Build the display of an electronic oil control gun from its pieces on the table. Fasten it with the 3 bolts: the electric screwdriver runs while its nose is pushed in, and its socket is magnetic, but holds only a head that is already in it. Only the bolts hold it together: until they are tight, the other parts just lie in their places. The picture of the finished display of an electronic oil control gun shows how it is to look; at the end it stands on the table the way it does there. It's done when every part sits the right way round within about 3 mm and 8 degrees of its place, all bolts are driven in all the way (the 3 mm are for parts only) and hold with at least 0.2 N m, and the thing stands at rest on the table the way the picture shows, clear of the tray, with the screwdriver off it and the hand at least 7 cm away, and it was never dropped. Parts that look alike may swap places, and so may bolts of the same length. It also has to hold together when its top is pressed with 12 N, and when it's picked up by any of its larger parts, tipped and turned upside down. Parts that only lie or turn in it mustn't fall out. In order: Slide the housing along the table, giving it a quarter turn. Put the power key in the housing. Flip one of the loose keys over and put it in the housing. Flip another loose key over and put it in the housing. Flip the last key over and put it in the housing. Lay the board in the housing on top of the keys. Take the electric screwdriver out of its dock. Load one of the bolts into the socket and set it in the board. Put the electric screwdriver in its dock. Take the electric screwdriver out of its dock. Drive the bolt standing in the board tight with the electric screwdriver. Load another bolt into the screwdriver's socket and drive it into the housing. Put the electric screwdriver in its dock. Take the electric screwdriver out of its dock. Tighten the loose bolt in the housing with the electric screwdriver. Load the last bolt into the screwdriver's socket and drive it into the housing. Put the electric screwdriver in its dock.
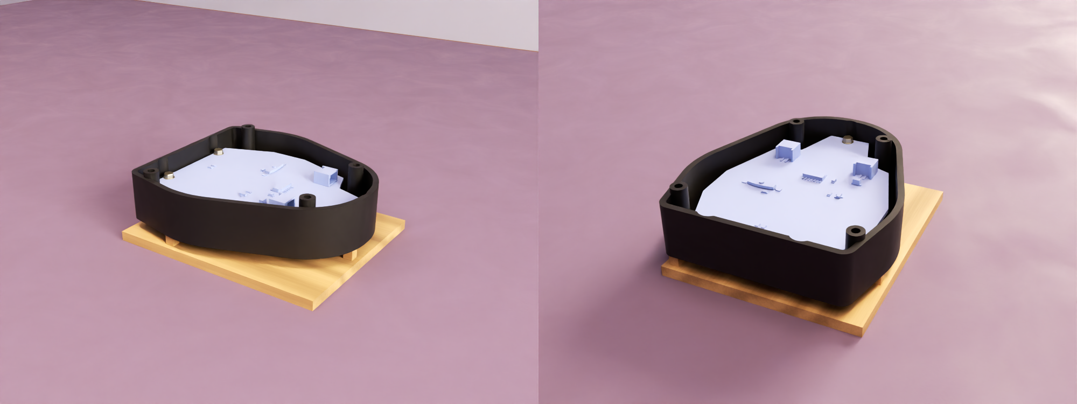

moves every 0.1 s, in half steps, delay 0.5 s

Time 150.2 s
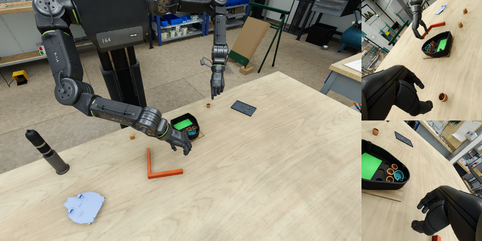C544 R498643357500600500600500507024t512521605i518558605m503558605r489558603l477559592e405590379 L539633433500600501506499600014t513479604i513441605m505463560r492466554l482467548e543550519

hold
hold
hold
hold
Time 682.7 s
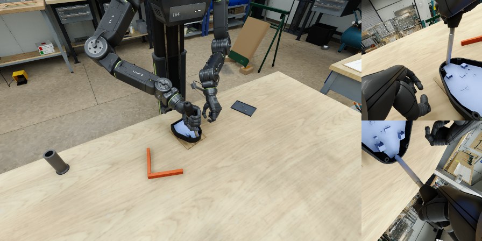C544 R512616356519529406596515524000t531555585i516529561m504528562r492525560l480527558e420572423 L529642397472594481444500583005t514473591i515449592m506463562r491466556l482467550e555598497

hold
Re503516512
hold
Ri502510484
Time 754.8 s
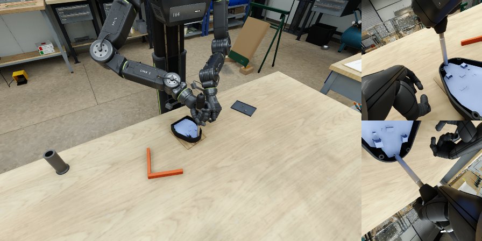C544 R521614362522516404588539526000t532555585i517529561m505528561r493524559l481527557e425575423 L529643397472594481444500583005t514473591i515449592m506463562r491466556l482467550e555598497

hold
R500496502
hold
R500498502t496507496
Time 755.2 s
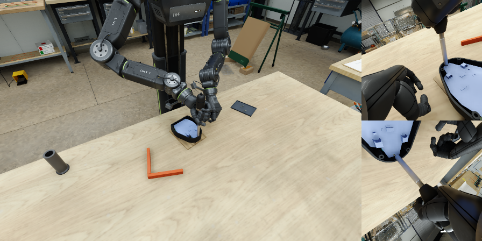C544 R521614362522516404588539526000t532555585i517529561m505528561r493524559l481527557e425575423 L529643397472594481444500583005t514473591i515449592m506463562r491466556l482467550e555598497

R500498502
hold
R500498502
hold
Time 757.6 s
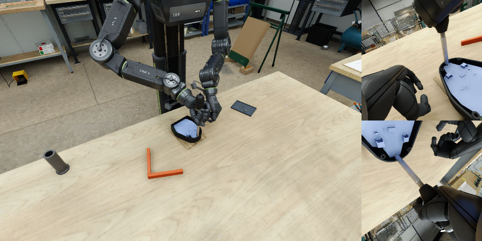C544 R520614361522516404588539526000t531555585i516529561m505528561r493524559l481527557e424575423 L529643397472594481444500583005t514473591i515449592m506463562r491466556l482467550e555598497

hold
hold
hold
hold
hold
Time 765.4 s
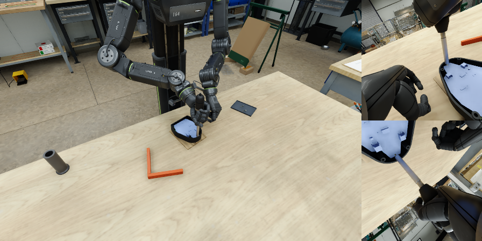C544 R516614361495516401592539502000t532555585i517528561m505528561r493524559l481527557e430583429 L529643397472594481444500583005t514473591i515449592m506463562r491466556l482467550e555598497

R512498501500466500500
R516498503500458500500
R516500503500454500500
R518500505500454498500
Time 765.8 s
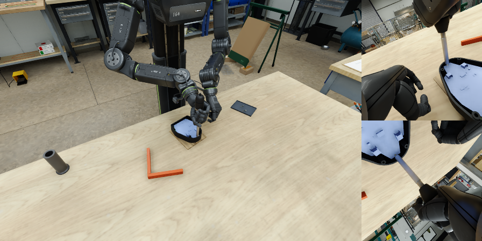C544 R515614361484516403592539491000t532555585i517528561m505528561r493524559l481527557e433586431 L529643397472594481444500583005t514473591i515449592m506463562r491466556l482467550e555598497

R516500507500454498500
R515500509500454498500i500510484
R513500509500454498500
R511498509500458498500
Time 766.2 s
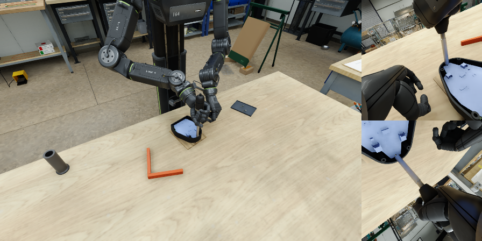C544 R518614361507516402591540513000t532555585i517528561m505528561r493524559l481527557e427581428 L529642397472594481444500583005t514473591i515449592m506463562r491466556l482467550e555598497

R509498509500464498500i501510484l500505480
R504498504500484500500
R498498500502506500500
R494498498500526500500l501506481
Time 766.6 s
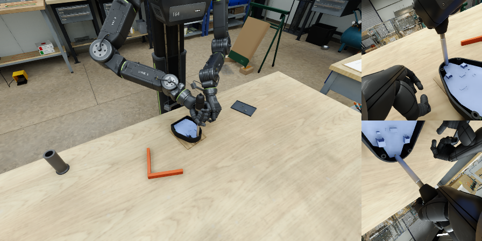C544 R522614362534516407584539537000t531555585i516528561m505528561r493524559l481527557e423573422 L529643397472594481444500583005t514473591i515449592m506463562r491466556l482467550e555598497

R492496497500534498500l501506480
R490496497500536498500l501506481
R490496497500534500500l500506480
R492496499500524500500l501506481
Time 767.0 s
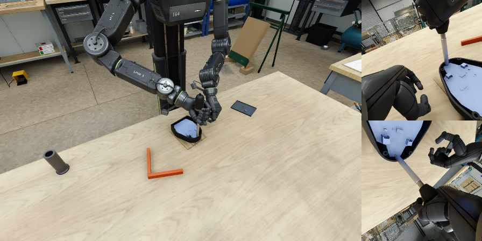C544 R523614363545516412579539548000t531555585i516528561m504528561r493524559l481527557e423568419 L529643397472594481444500583005t514473591i515449592m506463562r491466556l482467550e555598497

Rl500506480
Rl501506481
Rl501506480
R502498504
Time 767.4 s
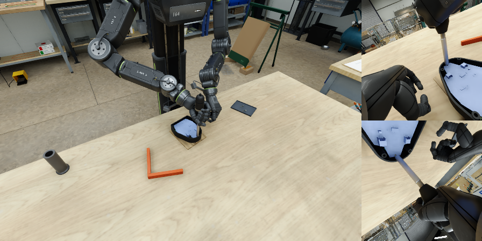C544 R520614361527516405586539532000t531555585i516529561m505528561r493524559l481527557e424575424 L529643397472594481444500583005t514473591i515449592m506463562r491466556l482467550e555598497

hold
R502498504500502500500
hold
hold
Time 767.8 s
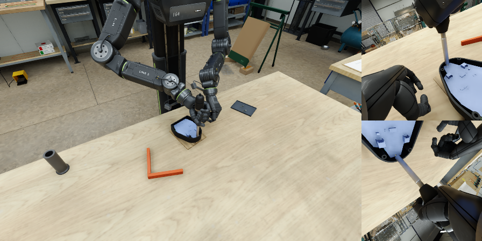C544 R520614361522516404588539527000t531555585i516529561m505528561r493524559l481527557e424577425 L529643397472594481444500583005t514473591i515449592m506463562r491466556l482467550e555598497

hold
hold
hold
hold
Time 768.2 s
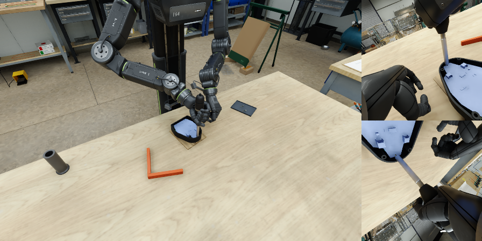C544 R520614361521516404588539526000t531555585i516529561m505528561r493524559l481527557e425577425 L529643397472594481444500583005t514473591i515449592m506463562r491466556l482467550e555598497

hold
hold
hold
hold
hold
hold
Rl500506480
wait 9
Ri502510485
hold
Rl501506480
hold
hold
hold
Ri501510485
hold
hold
hold
hold
hold
hold
Rm501507481
hold
hold
hold
hold
hold
Ri500510485
Rm500507481
hold
hold
hold
hold
hold
hold
hold
Ri501510484
hold
hold
hold
hold
hold
Rt497506496
Rm500507481
hold
hold
hold
hold
hold
Rt497507497
hold
hold
hold
hold
hold
Ri502510485l500506481 Lt500499500i500501500
Rt497508495l500506480 L498496500496508496500t500495500i500505500
L494492496491520491500t500495500
L492488493487530489500t500496500i500505500
Ri501510485 L491488491485536487500t500497500i501505500
L491488491483538487500t500497500
L489488491483538485500t500497500i500503499
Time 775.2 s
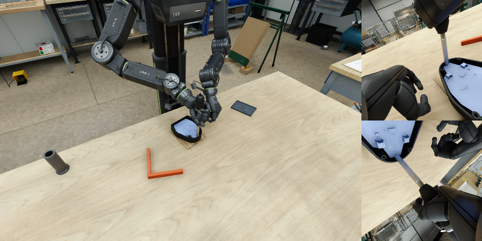C544 R520614361521516404588539526000t532554586i517529561m505528561r493524559l481527557e425577425 L529642397472594481445501584003t514472591i515450592m506463562r491466556l482467550e555598497

L491488491483538485500t500496500i500502499
Rt497508495 L489488491483538485500t500498498i500503498
L491488491483538487500t501495497i501506497m500500498r500500498l500500498
L491488489483538487500t502493495i502509494m500500497
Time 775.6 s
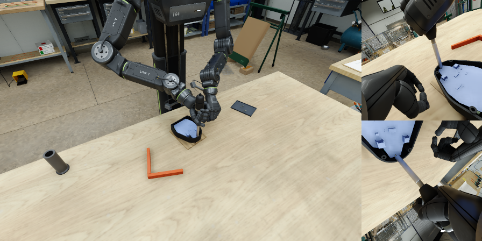C544 R520614361521516404588539526000t532554586i517529561m505528561r493524559l481527557e425577425 L527641395476594478464512592000t514467591i516456592m506463562r491466556l482467550e559597496

Rt496508494l501506480 L483492487483538487500t502492495i502509494r500500498l501500498
L473496480485536487500m500500497r500500498l501500498
L467504478489526491500r500500498
L465512478m500500497r500500498l500500498
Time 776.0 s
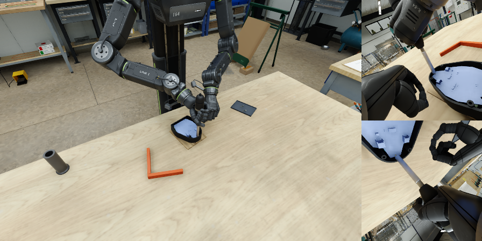C544 R520614361521516404588539526000t532555586i517529561m505528561r493524559l481527557e425577425 L525639392479594473488525596000t514466590i516457592m506463562r491466555l482467550e565595494

Rt497507496 L473518486r500500498l500500498
L484516493m500500497r500500498
L496512500r500500498l500500498
Lm500500498r500499498
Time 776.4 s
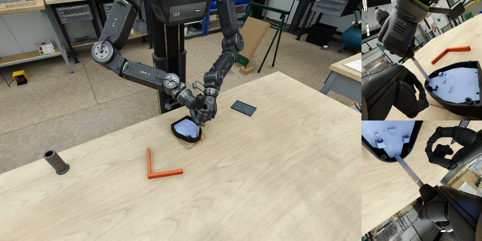C544 R520614361521516404588539526000t531555585i517529561m505528561r493524559l481527557e425577425 L521638389480593469511534594000t514466590i516457592m506463558r491466552l483467547e568591489

Rt497507496 Lm500499498r500499498l500499499
Ri500510485 Lr500499498l500499499
hold
Lr500499499l500499499
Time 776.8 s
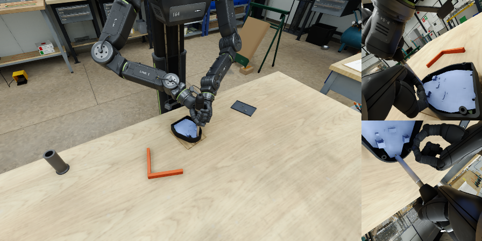C544 R520614361521516404588539526000t531555585i517529561m505528561r493524559l481527557e425577425 L517642386480593469513534593000t514466590i516457592m506463555r491466550l483467545e564591486

Rt497507496 Lr500499499
hold
L502502504
hold
Ri501510485 L500502502
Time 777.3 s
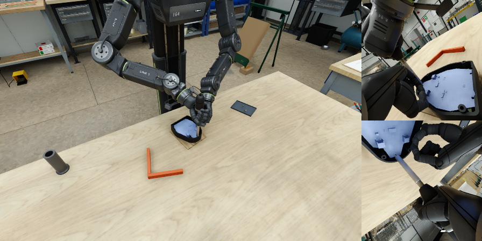C544 R520614361521516404588539526000t531555585i516529561m505528561r493524559l481527557e425577425 L517642386480593469513534593000t514466590i516457592m506462553r492465548l482466543e563591487

L500500502
L500500502
hold
L500502502
hold
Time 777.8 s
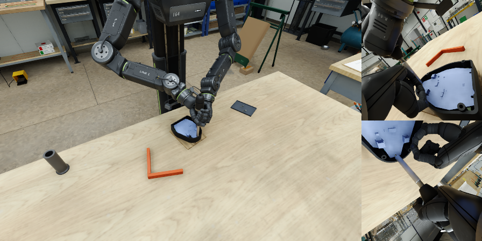C544 R520614361521516404588539526000t531555585i516529561m505528561r493524559l481527557e425577425 L517642387480593469513534593000t514466590i516457592m506462553r492464547l482465543e563591487

hold
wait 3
Le486510507
hold
L500502504
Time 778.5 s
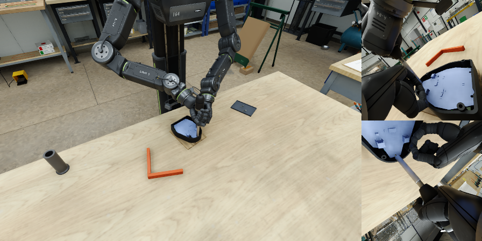C544 R520614361521516404588539526000t531555585i516529561m505528561r493524559l481527557e425577425 L517643386480593469513534593000t514466590i516457592m506462553r492464547l482465543e563591486

hold
hold
hold
hold
hold
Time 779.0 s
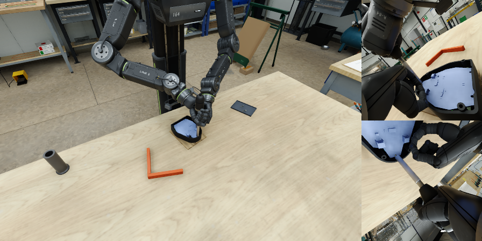C544 R520614361521516404588539526000t531555585i516529561m505528561r493524559l481527557e424577425 L517643386480593469513534593000t514466590i516457592m506462553r492464547l482465543e561592487

hold
hold
hold
Ri502510484
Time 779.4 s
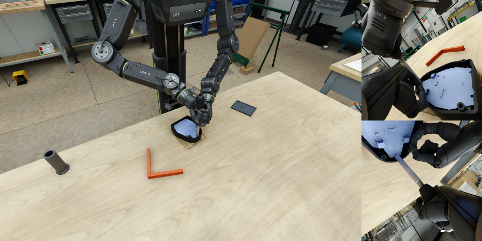C544 R520614361521516404588539526000t532555585i517529561m505528561r493524559l481527557e424577425 L517643386480593469513534593000t514466590i516457592m506462553r492464547l482465543e561592487

hold
hold
hold
hold
hold
Ri501510485
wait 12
Ri500510484
hold
hold
hold
hold
hold
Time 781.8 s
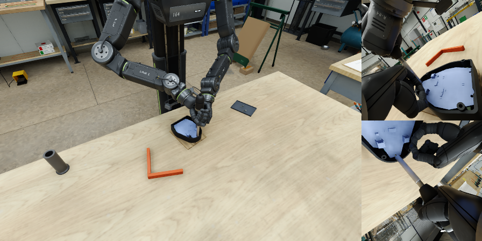C544 R520614361521516404588539526000t531555585i516529561m505528561r493524559l481527557e424577425 L517643386480593469513534593000t514466590i516457592m506462553r492464547l482465543e561592487

Rm500508482 L500504504
hold
hold
hold
Ri501510485
L500502502
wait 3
R500500502l500506481 L500506504
R500504502l500506480 L500508504
R500510502 L502510504
R500512502 L502512502
hold
L500512502
R502508500t498507496 L500514502
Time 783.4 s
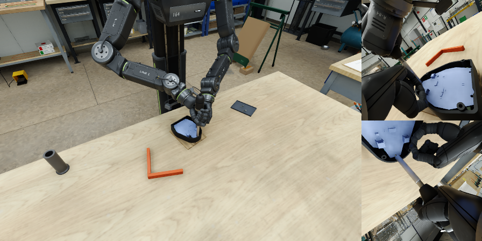C544 R520614361521516404588539526000t531555585i516529561m505528561r493524559l481527557e425577425 L517643387480593469513534593000t514466590i516457592m506462553r492464547l482465543e561592487

Rl501506480
R500508502 Li502508495
R500508502t496507496
R500508502
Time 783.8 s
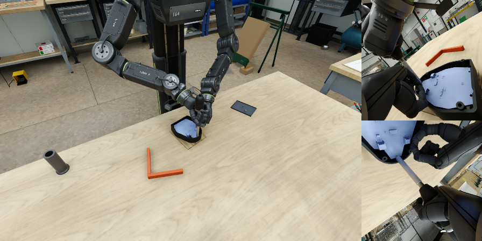C544 R520615361521516404588539526000t531555585i516529561m504528561r493524559l481527557e425577425 L517643387480593469513534593000t514465589i516458591m506462553r492464547l482465543e561592487

R500508502t497507496 L502512502
R500508502i502510484
R500510502
hold
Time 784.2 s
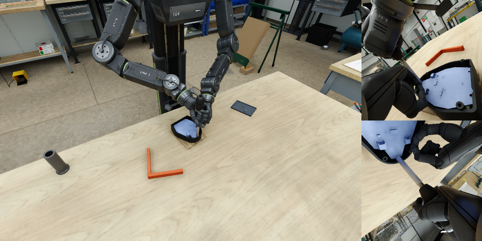C544 R520615361521516404588540526000t532555586i516529561m504528561r493524559l481527557e425577425 L517643387480593469513534593000t514465589i516457591m506462553r492464547l482465543e561592487

hold
hold
L500514500
hold
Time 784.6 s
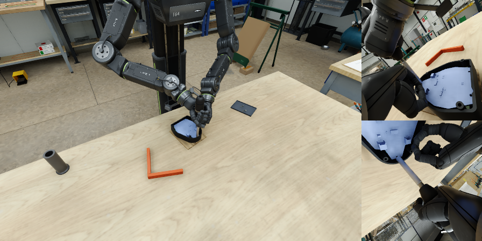C544 R520615361521517404588540526000t532555586i517528561m504528561r493524559l481527557e425577425 L517643387480593469513534593000t514465589i516457591m506462553r492464547l482465543e561592487

Rt497507495
hold
Ri501510485 L502512502
R500508504
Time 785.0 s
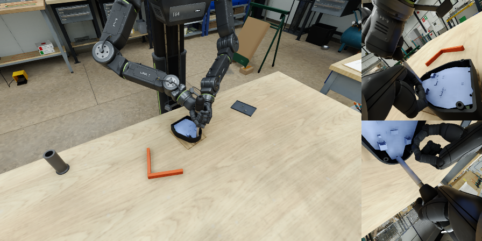C544 R520616361521517404588540526000t532555586i517528561m504528561r493524559l481527557e425577425 L517643387480593469513534593000t514465589i516457591m506462553r492464547l482465543e561592487

R500510504
L500514502
hold
hold
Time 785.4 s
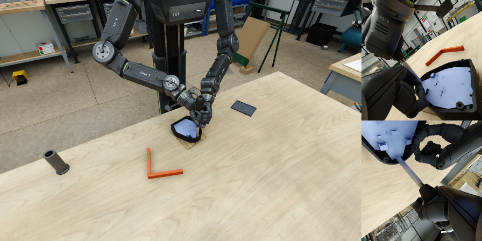C544 R520616361521516404588540526000t531555585i517529561m504528561r493524559l481527557e425578425 L517643387480593469513534593000t514465589i516458591m506462553r492464547l482465543e561592487

hold
hold
Rm501507481
hold
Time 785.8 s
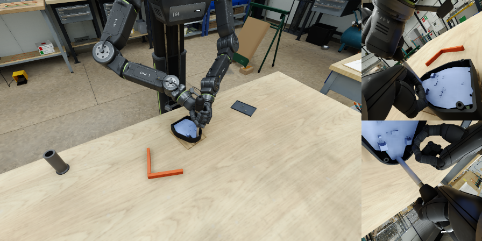C544 R520616361521516404588540526000t531555585i516529561m504528561r493524559l481527557e425578425 L517643387480593469513534593000t514465589i516457591m506462553r492464547l482465543e561592487

R502508502
Rt497507496
hold
hold
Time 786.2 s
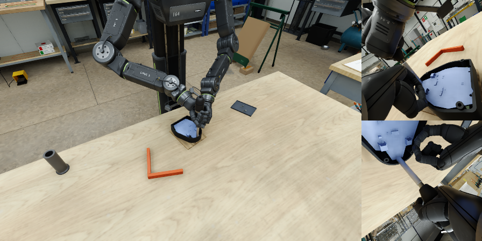C544 R520616361521516404588540526000t531555585i516529561m505528561r493524559l481527557e425578425 L517643387480593469513534593000t514465589i516457591m506462553r492464547l482465543e561592487

hold
R500508504e503518518 Le442524526
hold
R500510504m500508481l502506480
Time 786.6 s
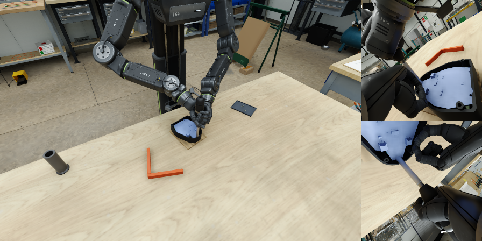C544 R520616361521516404588540526000t531555585i516529561m505528561r493524559l481527557e426578425 L517643387480593469513534593000t514465589i516457591m506462553r492464547l482465543e561592487

Rr499512478l501506480 L500512502
Ri500510484
R500510502 L502514502
hold
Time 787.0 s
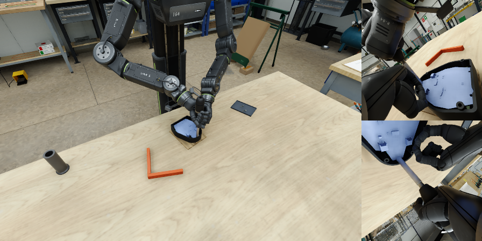C544 R520616361521516404588540526000t531555585i516529561m505528561r493524559l481527557e426579426 L517643387479593469513534593000t514465589i516458591m506462553r492464547l482465543e556594490

hold
hold
R502510502i501510484
hold
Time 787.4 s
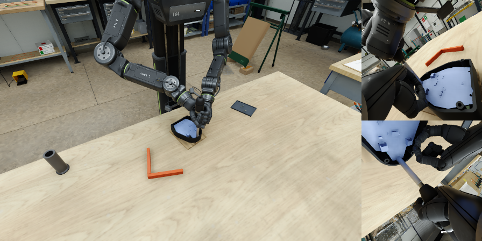C544 R520617361521516404588540526000t531555585i516529561m505528561r493524559l481527557e426579427 L517643387480593469513534593000t514465589i516458591m506462553r492464547l482465543e555595490

hold
Rt497508496
hold
R500510504
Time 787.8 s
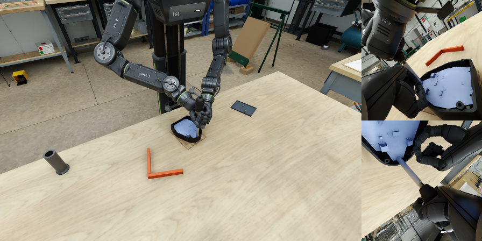C544 R520617361522516404588539527000t531555585i516529561m504528561r493524559l481527557e426579427 L517643387480593469513534593000t514465589i516458591m506462553r492464547l482465543e555595490

R500508504
R500500502
R500490502
R500476502
R502466504 L500514502
R502454504i502510484
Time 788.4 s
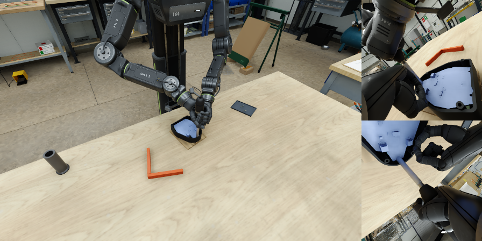C544 R520617361522517404588540527000t531554586i516529561m504528561r493524559l481527557e426579426 L517643387480593469513534593000t514465589i516458591m506462553r492464547l482465543e555595490

R500458502
R500474500t497508494
hold
hold
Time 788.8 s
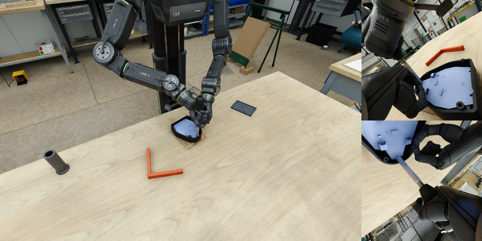C544 R520614361521516404588539526000t531555586i516529561m505528561r493524559l481527557e425578426 L517643387480593469513534593000t514465589i516458591m506462553r492464547l482465543e555595490

Rt496508495
hold
hold
Ri501510485
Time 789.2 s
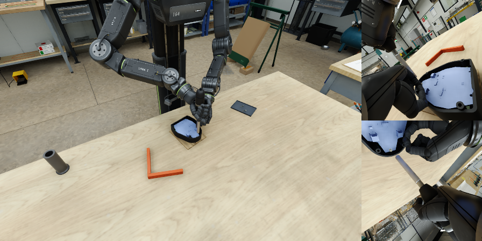C544 R520608362521516404588539526000t532555585i517529561m505528561r493524559l481527557e423575424 L517643387480593469513534593000t514465589i516458591m506462553r492464547l482465543e555595490

Rt497507496
hold
hold
hold
Rl500506480
hold
hold
Ri500510484
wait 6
Ri501510484
hold
hold
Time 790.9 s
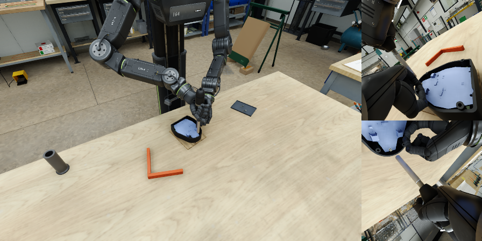C544 R520608362521516404588539526000t531555585i516529561m505528561r493524559l481527557e423575424 L517643387480593469513534593000t514465589i516458591m506462553r492464547l482465543e555595490

hold
hold
hold
hold
Rr498512478
hold
hold
Rt497507496
hold
Rr499512478
hold
hold
hold
Rl501506480
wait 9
Ri502510484m499507481
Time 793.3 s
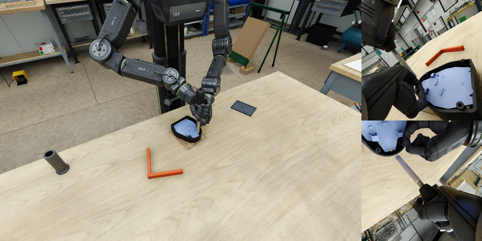C544 R520608362521516404588539526000t531555585i516529561m505528561r493524559l481527557e423575424 L517643387480593469513534593000t514465589i516458591m506462553r492464547l482465543e555595490

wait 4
Rm500508482
Ri501510484
hold
Rt497506496
hold
Rl500506480
Rm501507481
hold
R500496500 L500512502
R500484500 L500500502
R500470500 L502488502e512498499
R502460502 L509474509
R502456504 L523462518498498498500
R502466506t497507496 L548464537502494498500t501496498i501504497m500500502r500501501l500500501e546510535
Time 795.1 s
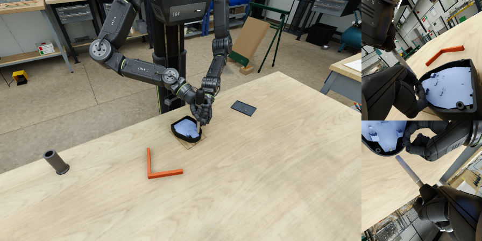C544 R520608362521516404588539526000t531555585i517528561m505528561r493524559l481527557e423575424 L517643387480593469513534593000t514465589i516458591m506462553r492464547l482465543e555595490

Ri500510485 L571476553506490496500t501502500i500497500m500501503r500501504l501501504
Rm500508481 L586490564510484495500t500507502i499491501m499501508r500501505l500501504
Rl501506480 L592500568512478493500t500508502i498491501m499500505l500501506
L594506570514474493500t500506501m500500505l500501504
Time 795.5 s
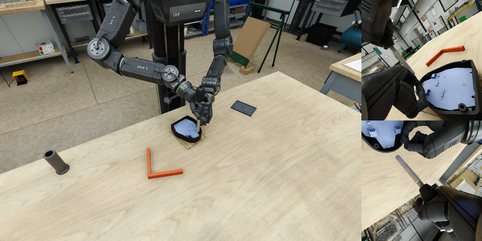C544 R520604361521516404588539526000t531555585i517528561m505528561r493524559l481527557e422572422 L518641387480593469513534593000t514465589i516458591m506462553r492464547l482465543e558595492

L594510572516474493500m500501503r500500502
L596512572518474493500i500499500m500501503
L596516572518474493500r500500502
Ri501510484 L596518572518474495500e535496554
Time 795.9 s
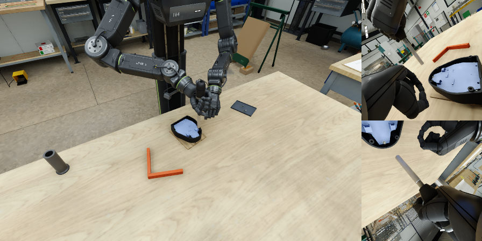C544 R520601361521516404588539526000t531555585i516529561m505528561r493524559l481527557e422571422 L531637396485595471507530595000t515469590i516452591m505463558r492465551l482466546e566598503

L596520572516474495500
L596524572516474495500r500501501
L594528570518474495500
L590528566518476497500
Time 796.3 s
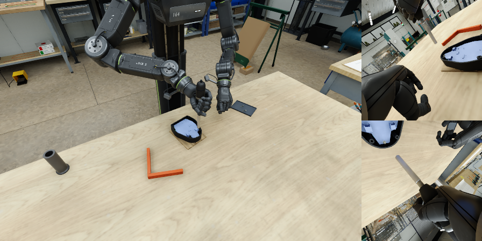C544 R520601361521516404588539526000t531555585i516529561m505528561r493524559l481527557e422571422 L548639408493598479493520598005t515474591i515448592m505464562r492465554l482467550e571599514

L586528564516478497500
L571522553514480499500
L553516542510484499500
L533508524
